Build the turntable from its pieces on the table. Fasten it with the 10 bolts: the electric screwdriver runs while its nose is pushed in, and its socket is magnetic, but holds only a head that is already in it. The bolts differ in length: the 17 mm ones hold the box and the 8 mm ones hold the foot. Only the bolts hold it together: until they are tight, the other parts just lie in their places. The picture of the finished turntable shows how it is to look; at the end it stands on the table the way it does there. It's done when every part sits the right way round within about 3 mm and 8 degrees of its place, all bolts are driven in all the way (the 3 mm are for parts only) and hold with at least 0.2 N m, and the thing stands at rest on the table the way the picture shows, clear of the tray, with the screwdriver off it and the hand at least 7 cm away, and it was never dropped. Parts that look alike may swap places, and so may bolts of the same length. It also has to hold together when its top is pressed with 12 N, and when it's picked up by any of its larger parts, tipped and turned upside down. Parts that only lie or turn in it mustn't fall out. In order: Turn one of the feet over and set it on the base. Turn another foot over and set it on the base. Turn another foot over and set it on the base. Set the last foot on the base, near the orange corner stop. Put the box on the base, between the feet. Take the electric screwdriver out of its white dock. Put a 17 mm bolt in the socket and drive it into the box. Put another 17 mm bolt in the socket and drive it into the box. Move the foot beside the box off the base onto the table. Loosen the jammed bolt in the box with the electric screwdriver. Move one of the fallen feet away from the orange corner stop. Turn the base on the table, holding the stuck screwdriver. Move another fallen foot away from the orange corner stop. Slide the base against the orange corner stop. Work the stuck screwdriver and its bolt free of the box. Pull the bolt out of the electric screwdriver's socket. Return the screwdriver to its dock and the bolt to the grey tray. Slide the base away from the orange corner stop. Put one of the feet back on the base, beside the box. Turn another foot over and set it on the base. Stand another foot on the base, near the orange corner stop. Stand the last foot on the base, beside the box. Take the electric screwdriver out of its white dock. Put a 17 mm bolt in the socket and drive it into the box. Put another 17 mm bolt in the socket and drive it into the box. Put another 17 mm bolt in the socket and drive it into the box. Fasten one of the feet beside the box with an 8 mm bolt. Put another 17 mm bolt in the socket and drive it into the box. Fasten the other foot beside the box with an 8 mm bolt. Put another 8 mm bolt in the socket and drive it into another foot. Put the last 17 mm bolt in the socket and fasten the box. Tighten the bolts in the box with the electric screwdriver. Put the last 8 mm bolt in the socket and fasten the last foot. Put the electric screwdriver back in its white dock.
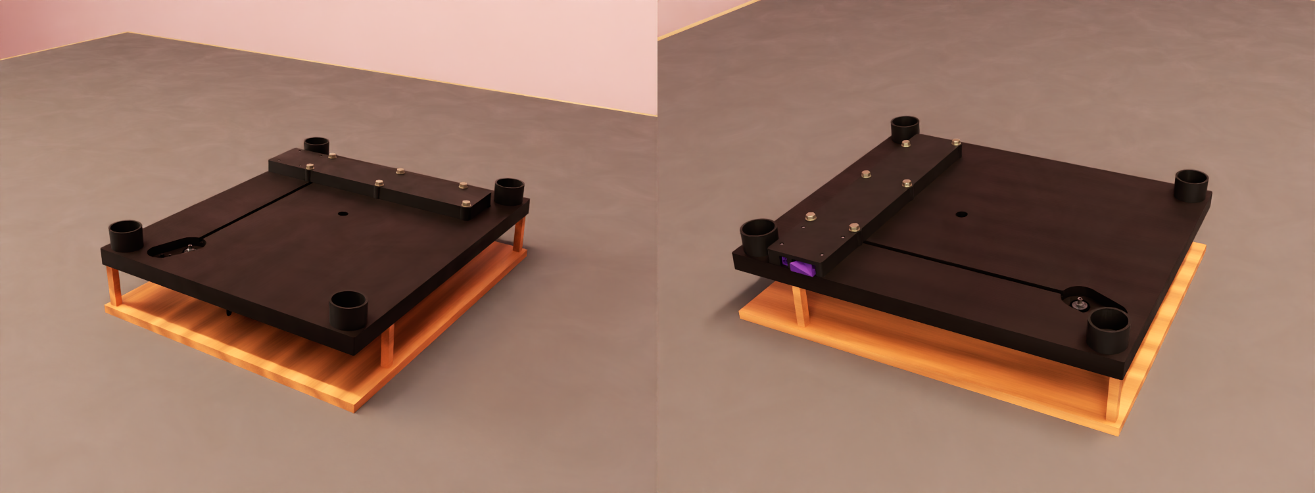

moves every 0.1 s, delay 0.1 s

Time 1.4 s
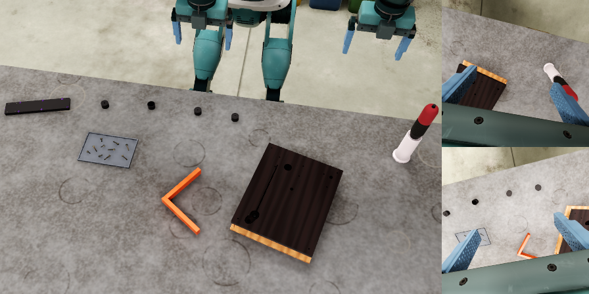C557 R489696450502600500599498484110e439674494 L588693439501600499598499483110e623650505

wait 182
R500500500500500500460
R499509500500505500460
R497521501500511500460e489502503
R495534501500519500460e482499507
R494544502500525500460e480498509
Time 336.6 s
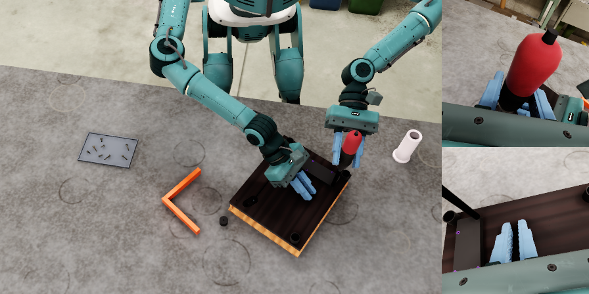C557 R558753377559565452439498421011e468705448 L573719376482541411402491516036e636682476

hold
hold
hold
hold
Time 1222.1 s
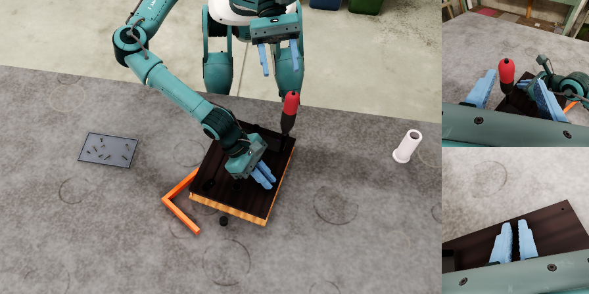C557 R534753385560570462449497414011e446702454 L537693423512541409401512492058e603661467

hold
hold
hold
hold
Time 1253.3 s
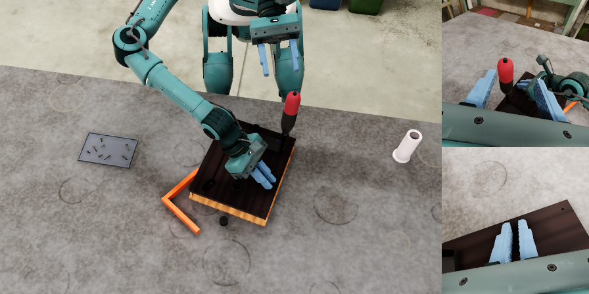C557 R534753385560570462449497414011e446702454 L537693423512541409401512492058e603661467

hold
hold
hold
hold
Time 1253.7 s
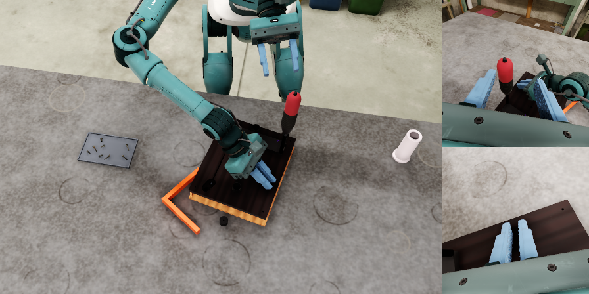C557 R534753385560570462449497414011e446702454 L537693423512541409401512492058e603661467

hold
hold
hold
hold
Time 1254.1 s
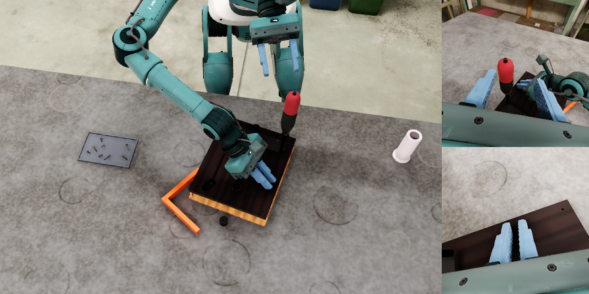C557 R534753385560570462449497414011e446702454 L537693423512541409401512492058e603661467

L500501499500500500476
R499508501 L501505499505502499500
R499504501 L503511498513505498500
R499497503501498502500 L507517498521508498500
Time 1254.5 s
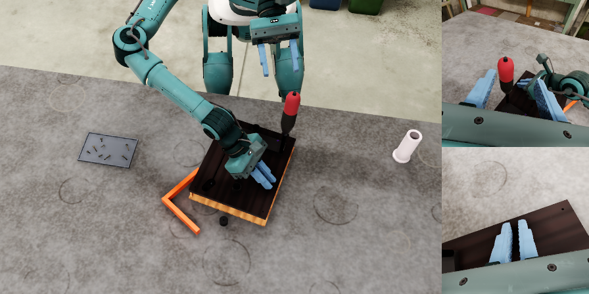C557 R534753385560570462449498414011e446702454 L537694423511543411401513494058e604662467

R500489505501495502500 L509521500527511497500
R503486512500488501500 L510522501529513497500
R505492523501479501500 L510523501529514497500
R506498529501474501500 L511525500529516498500
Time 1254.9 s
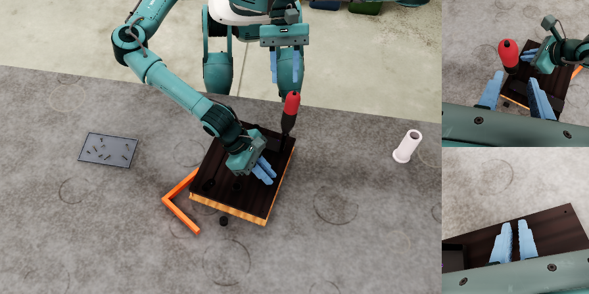C557 R534749390563572471461497408011e445702454 L541704423500577436403515518034e615669467

R505499529501473501500 L512526500528517500500
R504503523501478501500 L514529499522520504500
R502510515500486500500 L516532497514524509500
R502512507500493500500 L516530495502522514500
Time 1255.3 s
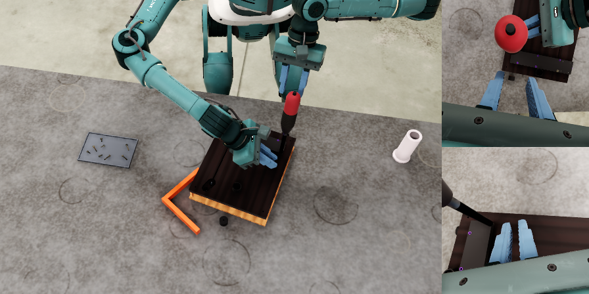C557 R535749401568573495495498400011e446706454 L546717423483594471412500548034e625682468

R500510502 L512523493489518519500
R500506501 L508516492481514521500
R500506501 L507513493479511522500
R500507500 L506511493478510522500
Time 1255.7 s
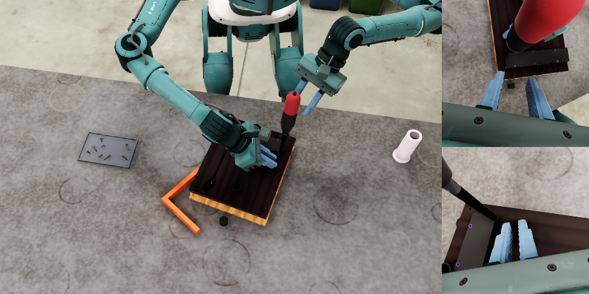C557 R536753402568573498499498400012e447707454 L550726420450579464430488571034e644699480

R500509500 L506510493478510523500e528533537
R500510501 L506508494480509521500
L506507496483507518500
L505507496484507516500
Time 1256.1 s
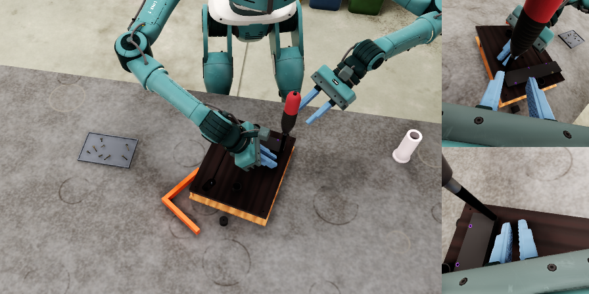C557 R536753402569572497499498400011e446708454 L552729418426549454443491582034e652709491

L504506496485506515500e498543519
L505506495485506515500
L505506496485506514500
L498505493486506514500
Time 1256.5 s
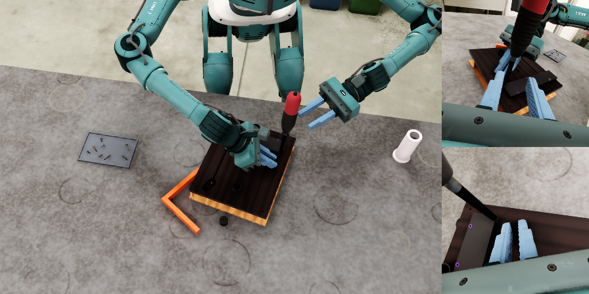C557 R536753402569572497498498400011e446708454 L555731416412516455454499589034e649733502

L488505489487506513500
L482503488491504509500
L480501489496501504500
L486499493
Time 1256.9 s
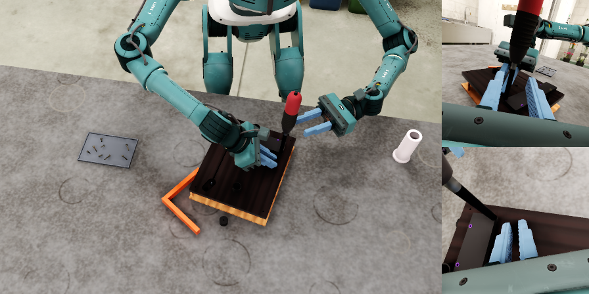C557 R536753402569572497498498400011e446708454 L550732412408494460460506591034e636748500

L494500497
L499501499
hold
hold
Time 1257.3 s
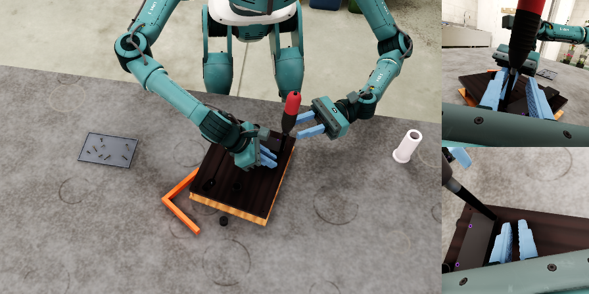C557 R536753402569572497498498400011e446708454 L547732411409494460459506591034e635748499

hold
hold
hold
hold
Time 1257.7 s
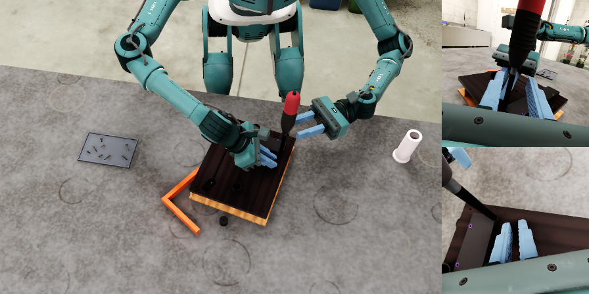C557 R536753402569572497498498400011e446708454 L547732411409494460460506591034e635748499

hold
hold
hold
hold
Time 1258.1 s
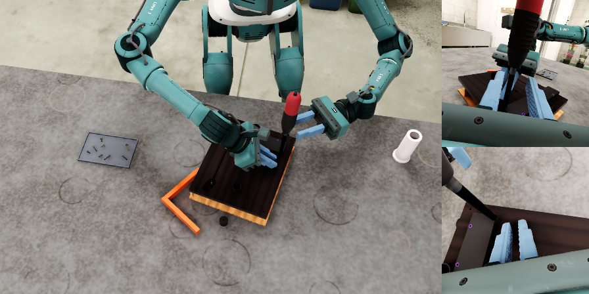C557 R536753402569572497498498400011e446708454 L547732411409494460460506591034e635748499

hold
hold
hold
hold
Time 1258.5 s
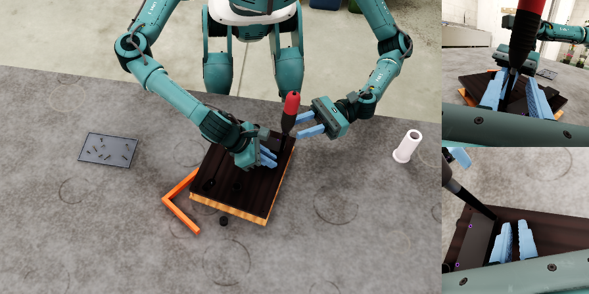C557 R536753402569572497498498400011e446708454 L547732411409494460460506591034e635748499

hold
hold
hold
hold
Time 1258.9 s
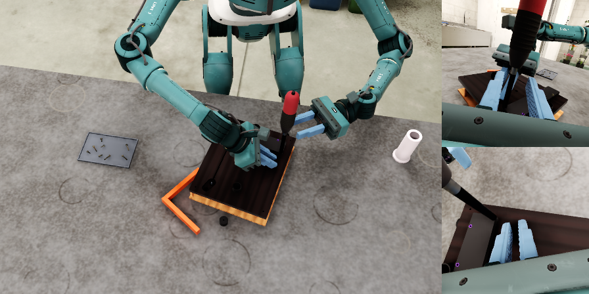C557 R536753402569572497498498400011e446708454 L547732411409494460460506591034e635748499

hold
hold
hold
hold
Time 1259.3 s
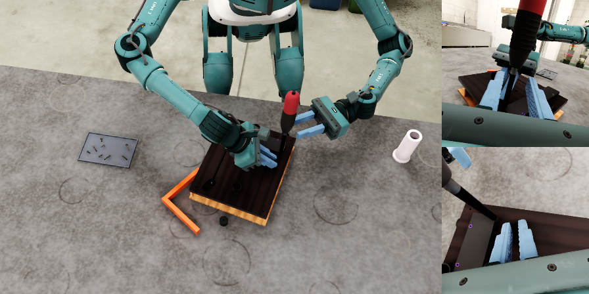C557 R536753402569572497498498400011e446708454 L547732411409494460460506591034e635748499

hold
hold
hold
hold
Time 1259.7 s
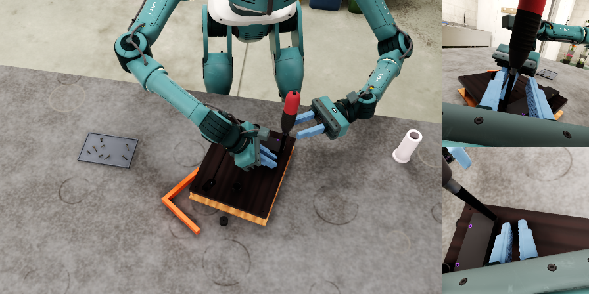C557 R536753402569572497498498400011e446708454 L547732411409494460460506591034e635748499

hold
hold
hold
hold
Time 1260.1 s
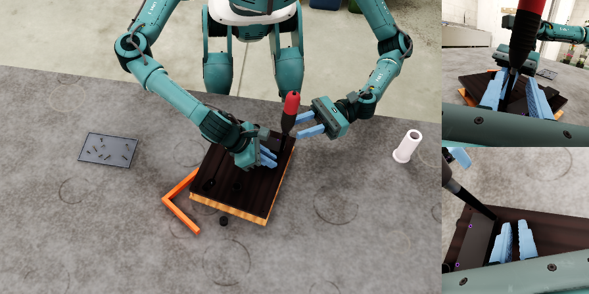C557 R536753402569572497498498400011e446708454 L547732411409494460460506591034e635748499

hold
hold
hold
hold
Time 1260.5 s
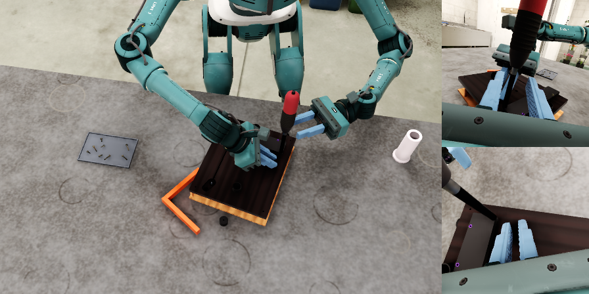C557 R536753402569572497498498400011e446708454 L547732411409494460460506591034e635748499

hold
hold
hold
hold
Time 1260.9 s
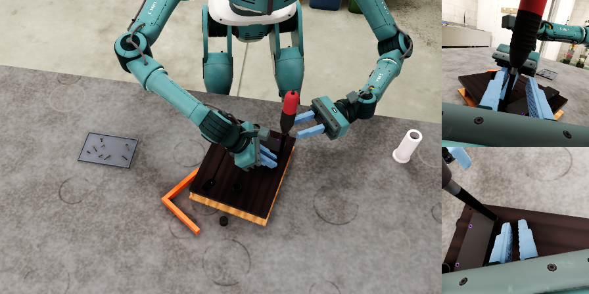C557 R536753402569572497498498400011e446708454 L547732411409494460460506591034e635748499

hold
hold
hold
hold
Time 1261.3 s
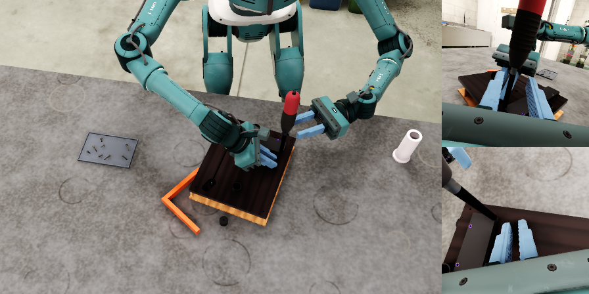C557 R536753402569572497498498400011e446708454 L547732411409494460460506591034e635748499

hold
hold
hold
hold
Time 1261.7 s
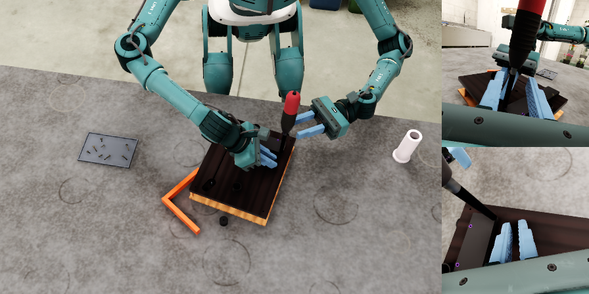C557 R536753402569572497498498400011e446708454 L547732411409494460460506591034e635748499

hold
hold
hold
hold
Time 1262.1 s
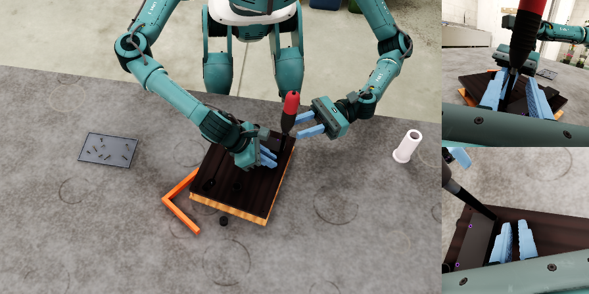C557 R536753402569572497498498400011e446708454 L547732411409494460460506591034e635748499

hold
hold
hold
hold
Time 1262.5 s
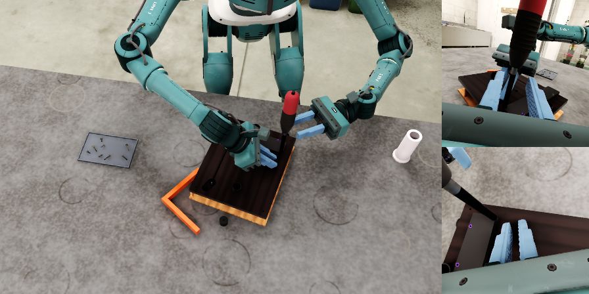C557 R536753402569572497498498400011e446708454 L547732411409494460460506591034e635748499

hold
hold
hold
hold
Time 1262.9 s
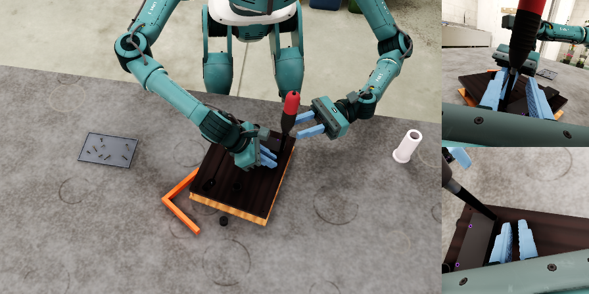C557 R536753402569572497498498400011e446708454 L547732411409494460460506591034e635748499

hold
hold
L499501498
L493500494500499500500
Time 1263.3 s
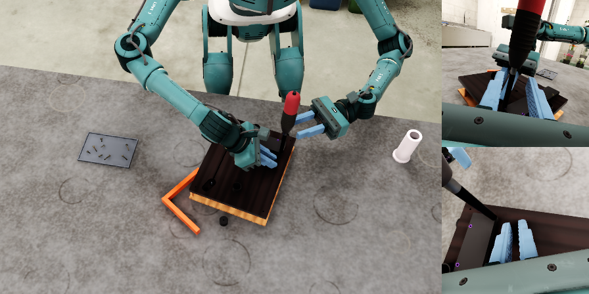C557 R536753402569572497498498400011e446708454 L547732411409494460460506591034e635748499

L487499491499499499500
L486499490499499499500
L487499491
L489499492
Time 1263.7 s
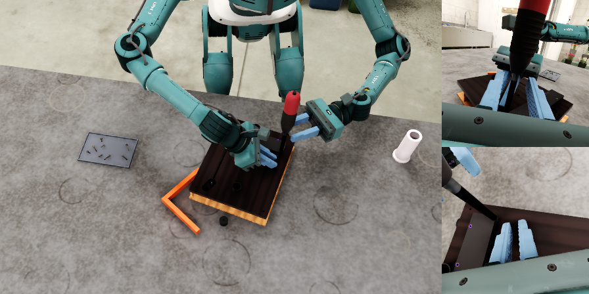C557 R536753402569572497498498400011e446708454 L542732408409494459458507591034e631747495

L489500493
L490500494
L491500495
hold
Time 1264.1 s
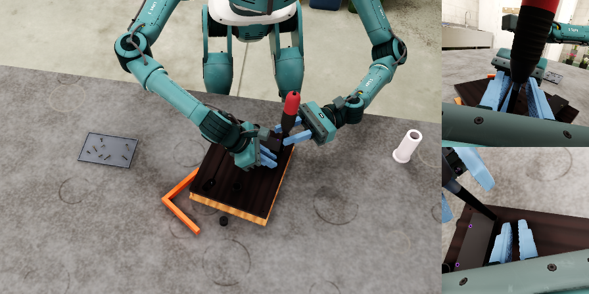C557 R536753402569572497498498400011e446708454 L537731405409494459458507591034e628747491

L499501498
hold
hold
hold
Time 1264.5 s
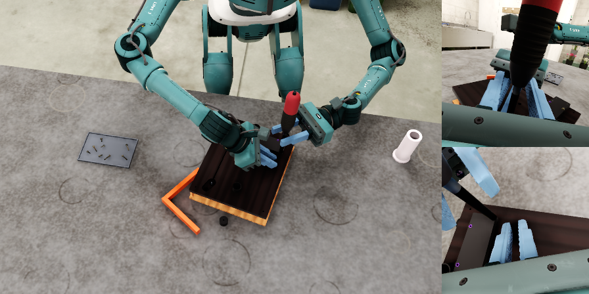C557 R536753402569572497498498400011e446708454 L536731405409494459458507591034e628747491

hold
hold
hold
hold
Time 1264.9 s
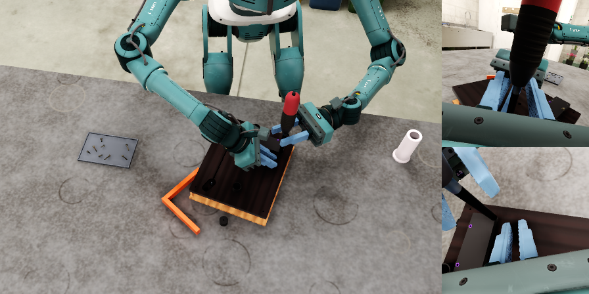C557 R536753402569572497498498400011e446708454 L536731405409494459458507591034e628747491

hold
hold
hold
hold
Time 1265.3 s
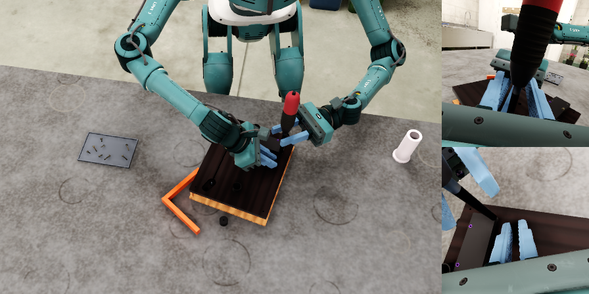C557 R536753402569572497498498400011e446708454 L536731405409494459458507591034e628747491

hold
hold
hold
hold
